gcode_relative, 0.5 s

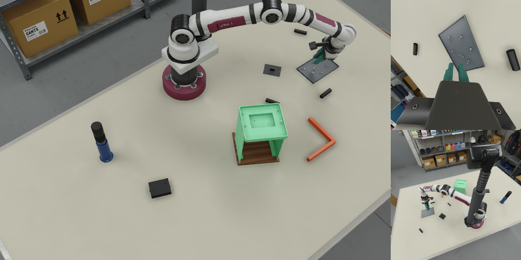R 259 451 829, -38 11 -92, 75 -54 -38, 12. Camera 899 -643 2135, -43 33 -84, 61 79 0

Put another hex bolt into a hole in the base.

G91 G1 X0.1 Y0.4 Z-6.3 A-11.4 B11.7 C-32.1 S12.1
